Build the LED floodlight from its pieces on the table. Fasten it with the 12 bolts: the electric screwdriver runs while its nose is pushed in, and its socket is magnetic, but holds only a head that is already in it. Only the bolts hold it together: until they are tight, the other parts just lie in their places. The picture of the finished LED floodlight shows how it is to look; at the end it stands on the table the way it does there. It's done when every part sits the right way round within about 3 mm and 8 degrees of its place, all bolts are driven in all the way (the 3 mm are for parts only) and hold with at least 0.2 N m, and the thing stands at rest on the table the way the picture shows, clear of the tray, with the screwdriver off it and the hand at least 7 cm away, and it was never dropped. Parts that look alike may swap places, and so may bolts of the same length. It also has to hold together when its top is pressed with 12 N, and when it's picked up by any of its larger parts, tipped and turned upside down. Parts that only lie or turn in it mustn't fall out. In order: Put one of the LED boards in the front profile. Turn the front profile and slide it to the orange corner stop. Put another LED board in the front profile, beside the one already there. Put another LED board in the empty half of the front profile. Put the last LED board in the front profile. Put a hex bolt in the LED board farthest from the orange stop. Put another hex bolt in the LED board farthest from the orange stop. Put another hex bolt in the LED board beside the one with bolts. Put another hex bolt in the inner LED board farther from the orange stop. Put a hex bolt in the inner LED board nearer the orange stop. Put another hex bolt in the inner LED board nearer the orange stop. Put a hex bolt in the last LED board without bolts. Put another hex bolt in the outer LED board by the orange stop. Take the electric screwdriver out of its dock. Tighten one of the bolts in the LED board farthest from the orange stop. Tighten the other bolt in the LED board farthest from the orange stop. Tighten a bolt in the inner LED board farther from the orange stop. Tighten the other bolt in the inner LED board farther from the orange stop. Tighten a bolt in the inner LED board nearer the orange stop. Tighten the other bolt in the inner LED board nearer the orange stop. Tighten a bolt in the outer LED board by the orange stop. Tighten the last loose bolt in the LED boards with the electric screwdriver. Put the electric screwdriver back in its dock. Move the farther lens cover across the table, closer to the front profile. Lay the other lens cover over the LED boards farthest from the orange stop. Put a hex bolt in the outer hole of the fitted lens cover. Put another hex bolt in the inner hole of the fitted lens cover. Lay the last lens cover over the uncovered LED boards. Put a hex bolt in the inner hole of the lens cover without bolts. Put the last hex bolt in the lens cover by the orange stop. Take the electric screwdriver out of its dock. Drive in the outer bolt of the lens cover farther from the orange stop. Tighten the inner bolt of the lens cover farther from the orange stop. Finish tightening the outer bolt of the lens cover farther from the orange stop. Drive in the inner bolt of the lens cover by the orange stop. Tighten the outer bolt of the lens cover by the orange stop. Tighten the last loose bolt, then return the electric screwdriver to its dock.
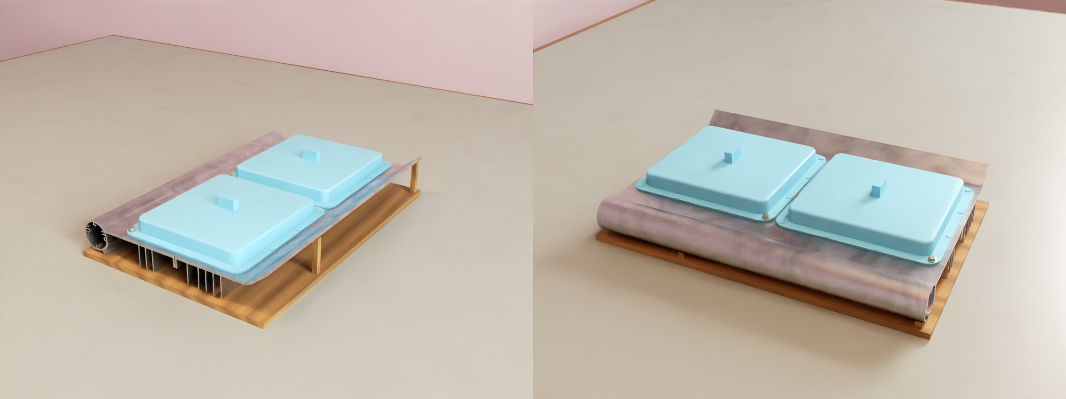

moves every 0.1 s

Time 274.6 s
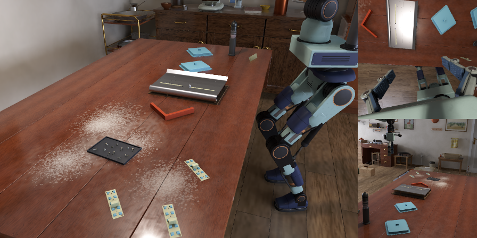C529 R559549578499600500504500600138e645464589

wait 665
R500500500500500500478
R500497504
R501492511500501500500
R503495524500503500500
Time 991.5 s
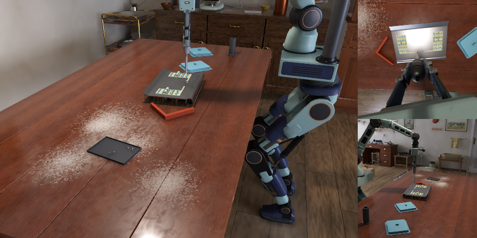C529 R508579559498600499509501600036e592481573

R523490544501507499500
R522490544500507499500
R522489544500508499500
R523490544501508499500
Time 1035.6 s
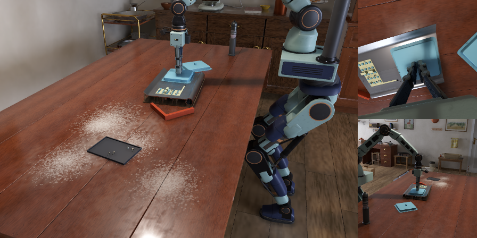C529 R499620583499600501526500597007e570497576

R509476493
R519471485
R528474477
R534484473
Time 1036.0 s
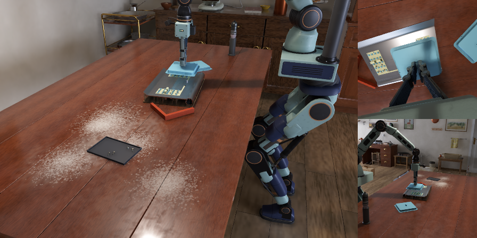C529 R504610578498600501526500597007e580489573

R538494470
R541500469499500498500
R541505469
R541508469
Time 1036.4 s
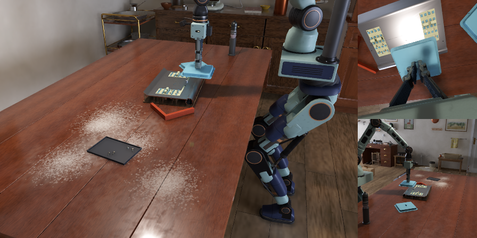C529 R523609563499600500526500597007e591482569

R540511469
R538514471500500499500
R535519473
R532525475
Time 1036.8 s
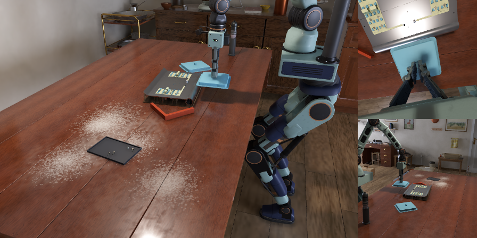C529 R539615549499600500526500597007e596479564

R524527482500500499500
R514526491
R507522496
R502515499
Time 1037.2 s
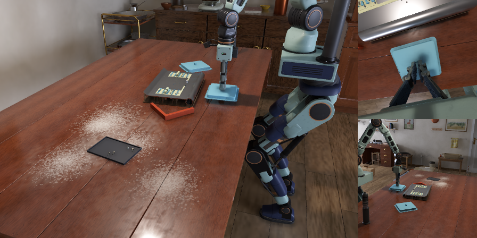C529 R546626544500600500526500597007e592482559

R501510500
R500506500
R500503499
R500502500
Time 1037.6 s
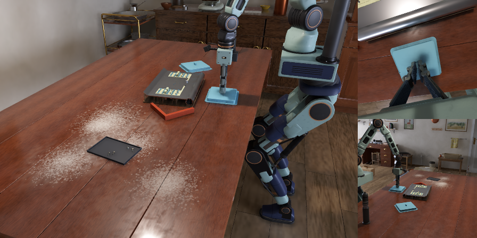C529 R547630544500600500526500597007e590484558

hold
hold
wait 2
R500501500
R500502500
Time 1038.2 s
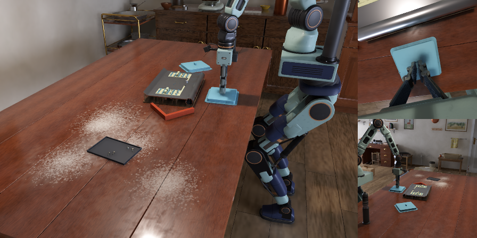C529 R547630544500600500526500597007e589484558

R500502499
R500500500
hold
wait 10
R500500500500500500515
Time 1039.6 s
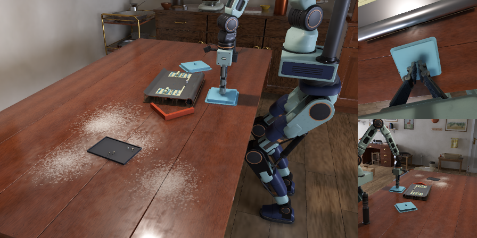C529 R547630544500600500526500597007e589484558

R500500500500500500513
hold
hold
R500499500
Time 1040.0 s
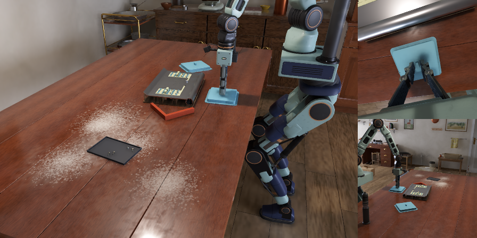C529 R547630544500600500526500597020e589484558

R500491500
R499482502
R496475513500503500500
R492471526500507500500
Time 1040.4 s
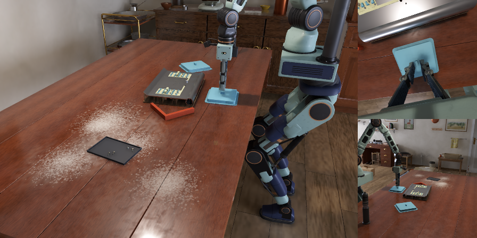C529 R546625545500600500526500596020e594481561

R491474536500510500500
R490479542500511500500
R489483544500512499500
R488485544500512499500
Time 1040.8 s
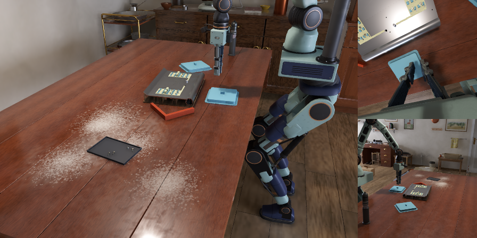C529 R542613564500600500543500590020e600477569

R488487544501512500500
R487488546501513500500
R486490547501513500500
R487491547501512500500
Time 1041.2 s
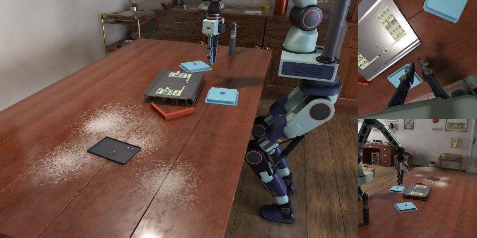C529 R537608583500600500559500581020e600477575

R487492546501512500500
R486493546500513500500
R486495546500513500500
R487496547501513500500
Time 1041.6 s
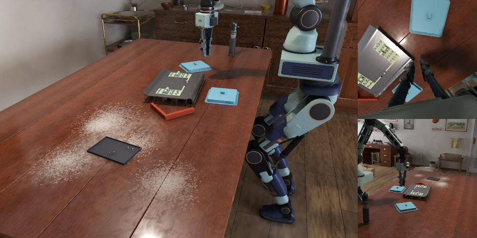C529 R532605604501600500573500568020e595479581

R487497547501513501500
R486498547501513501500
R487500547501513500500
R486503546501513500500
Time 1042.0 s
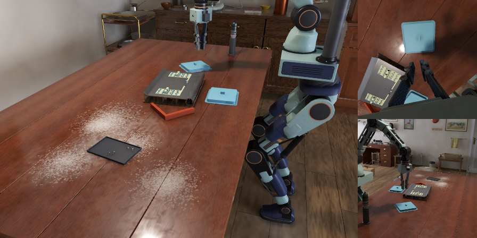C529 R527604625501600500586499552020e588484587

R488508543501513500500
R491513536500511501500
R495516525500507501500
R497516514501504501500
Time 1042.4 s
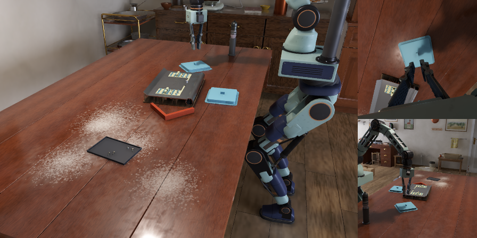C529 R524609640501600499593500537020e581491595

R499510505
hold
hold
hold
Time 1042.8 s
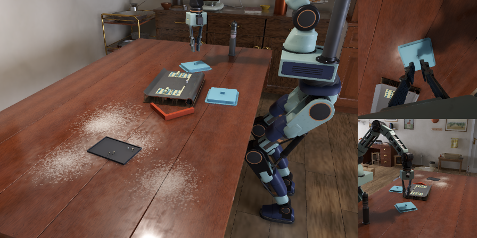C529 R524612642500600501593500536020e580492596

hold
R500500500
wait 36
R500504500
R500514500
R500524500
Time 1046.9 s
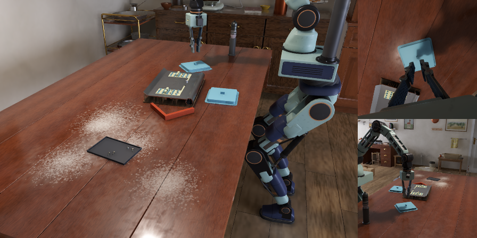C529 R523613642500600501593500536020e579493596

R501532500
R501532500
R500525500
R500517500
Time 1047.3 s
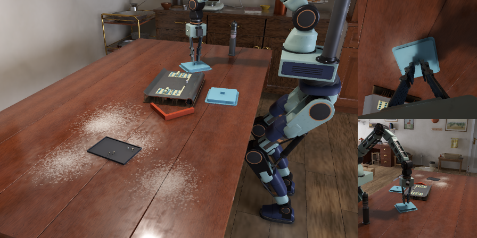C529 R524627642500600500593499536020e573498599

R500510500
R501506500
R500502500
R500501500
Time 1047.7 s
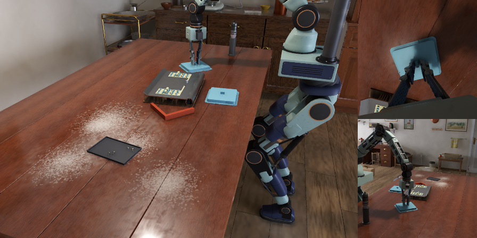C529 R524630642500600501593500536020e572500600

hold
R500500500
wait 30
R500500500499500500480
hold
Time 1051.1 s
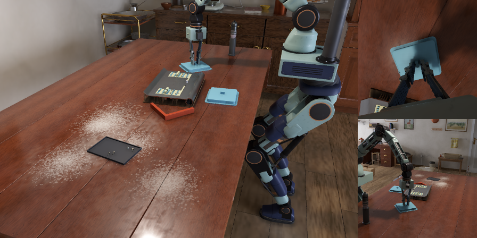C529 R524630642500600500593500536020e572500600

hold
hold
hold
hold
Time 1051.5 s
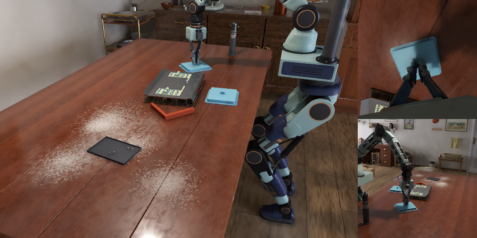C529 R524630642500600500593500536007e572500600

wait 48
R500499500
R500491499
R499481497
R495471487500495500500
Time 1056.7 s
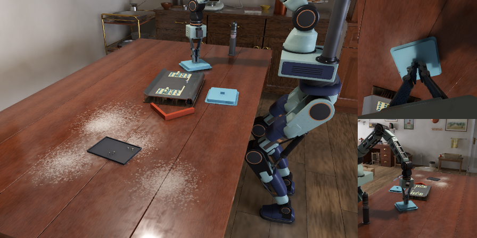C529 R524626641500600500593500536007e574498599

R490465477500490500500
R486467469501485500500
R485474464500483500500
R484481462500482499500
